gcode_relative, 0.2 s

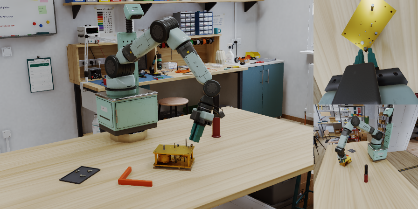R 489 55 105, -3 -40 -92, -100 5 2, 16. Camera 1736 -913 624, -82 52 -23, 54 84 -4

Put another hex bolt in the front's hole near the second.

G91 G1 X-8.4 Y-21.4 Z21.0 A1.0 B4.0 C1.2 S19.6
